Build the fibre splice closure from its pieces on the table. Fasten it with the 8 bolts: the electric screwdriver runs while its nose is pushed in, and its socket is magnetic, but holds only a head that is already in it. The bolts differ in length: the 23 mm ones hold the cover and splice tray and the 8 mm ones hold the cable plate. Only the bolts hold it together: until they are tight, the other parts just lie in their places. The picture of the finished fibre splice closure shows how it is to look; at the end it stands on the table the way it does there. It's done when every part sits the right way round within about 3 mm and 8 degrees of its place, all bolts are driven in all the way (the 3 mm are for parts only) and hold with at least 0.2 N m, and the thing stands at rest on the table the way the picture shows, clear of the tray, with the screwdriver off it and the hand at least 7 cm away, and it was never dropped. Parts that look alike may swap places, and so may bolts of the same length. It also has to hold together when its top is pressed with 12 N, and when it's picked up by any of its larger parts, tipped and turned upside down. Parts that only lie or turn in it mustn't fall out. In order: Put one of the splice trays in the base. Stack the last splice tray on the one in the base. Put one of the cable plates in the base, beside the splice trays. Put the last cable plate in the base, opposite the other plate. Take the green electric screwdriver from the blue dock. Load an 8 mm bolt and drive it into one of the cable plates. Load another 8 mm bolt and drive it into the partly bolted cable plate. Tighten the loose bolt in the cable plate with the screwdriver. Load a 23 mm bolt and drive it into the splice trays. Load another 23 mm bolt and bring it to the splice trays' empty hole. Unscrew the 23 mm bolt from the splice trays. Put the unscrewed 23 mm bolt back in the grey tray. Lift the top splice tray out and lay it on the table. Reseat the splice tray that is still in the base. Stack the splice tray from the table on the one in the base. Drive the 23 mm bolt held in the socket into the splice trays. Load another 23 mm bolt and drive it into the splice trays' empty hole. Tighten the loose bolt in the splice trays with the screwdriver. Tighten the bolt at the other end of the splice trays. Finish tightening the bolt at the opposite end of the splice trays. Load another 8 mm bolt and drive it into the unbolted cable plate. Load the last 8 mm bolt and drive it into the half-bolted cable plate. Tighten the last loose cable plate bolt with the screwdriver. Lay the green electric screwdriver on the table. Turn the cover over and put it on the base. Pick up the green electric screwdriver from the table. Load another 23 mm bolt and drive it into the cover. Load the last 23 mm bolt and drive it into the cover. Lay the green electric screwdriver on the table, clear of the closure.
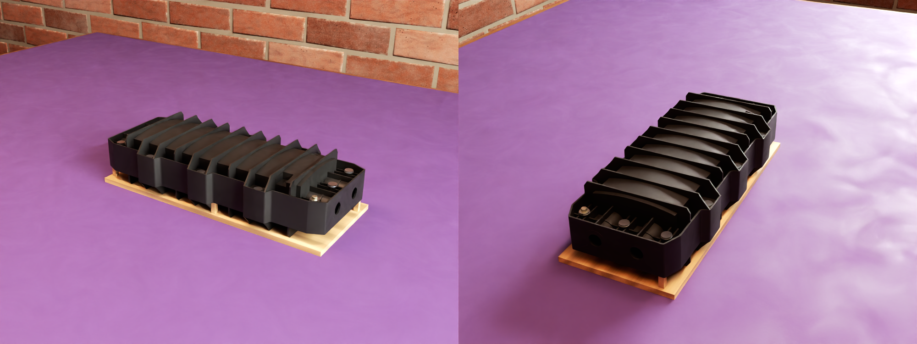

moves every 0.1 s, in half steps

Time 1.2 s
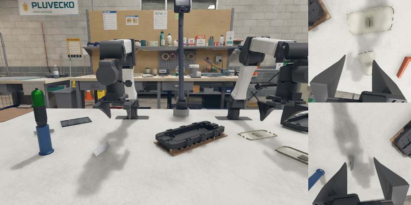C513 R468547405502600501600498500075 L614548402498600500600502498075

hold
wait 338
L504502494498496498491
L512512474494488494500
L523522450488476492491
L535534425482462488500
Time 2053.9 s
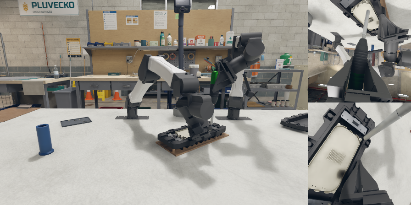C513 R556562407559578521581443485002 L562523421417555513482497402035

hold
hold
hold
hold
hold
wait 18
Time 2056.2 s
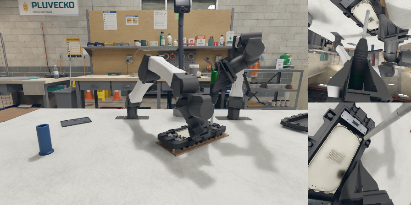C513 R556562407559578521581443485002 L562523421417555513482497402035

hold
hold
hold
hold
hold
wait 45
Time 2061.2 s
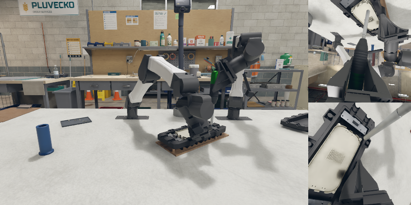C513 R556562407559578521581443485002 L562523421417555513482497402035

hold
hold
hold
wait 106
R480550496500500518500 L488464500492504510500
R484504498498500510500 L488474498496504508500
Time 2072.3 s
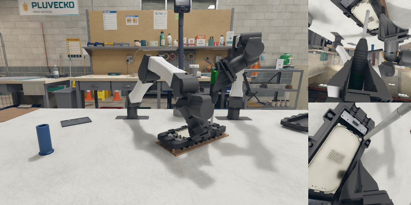C513 R556562407559578521581443485002 L562523421417555513482497402035

R486464498498500502500 L488478498500504506500
R488438500496498498500 L488474496
R480422496492496496500 L484468488498502506500
R462420481484496498500 L478464476494500508500
R437430465476496498500 L467462465492496508500
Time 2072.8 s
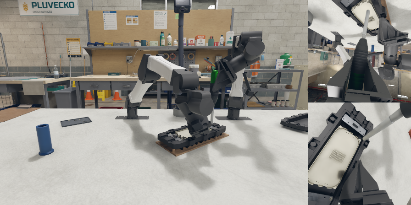C513 R555558407559578521580442485002 L562522420418555514482499402035

R407448448468498495500 L451464457494494506500
R381464438464500497500 L425468447496492504500
R361480441464500499500 L395468434494492506500
R355496451466502501500 L371466428492492508500
R363506460466502501500 L353464431492492510500
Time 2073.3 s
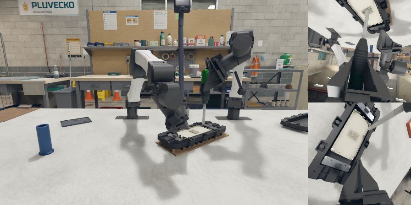C513 R532554397561579509579440489002 L549521415419557514484502401035

R379508470470502501500 L345460439490494512500
R402508476472502501500 L343460447488494516500
R430518479478502502500 L355472459488496518500
R456540489488502502500 L378492472490498516500
R476552496496500504500 L410496482490500516500
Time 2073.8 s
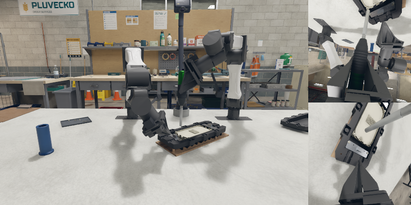C513 R517558395560580502579440489002 L527522411418556514484502401035

R488548498 L442472489484500520500
R492538496498498504500 L466452493480502522500
R494536496 L482450498
R494536500 L490452504
L492444506484502516500
